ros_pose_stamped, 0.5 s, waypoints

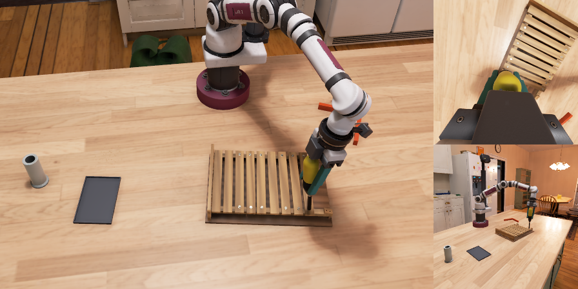R 512 123 160, 0 -19 -98, -99 -16 3, 34. Camera 1131 -171 995, -67 9 -74, 13 99 0
pose: {position: {x: 0.5123, y: 0.1225, z: 0.1595}, orientation: {x: 0.758, y: -0.645, z: 0.064, w: 0.074}}
gripper: {position: 0.0340}

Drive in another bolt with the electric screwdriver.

pose: {position: {x: 0.5127, y: 0.1240, z: 0.1558}, orientation: {x: 0.758, y: -0.645, z: 0.064, w: 0.073}}
gripper: {position: 0.0240}
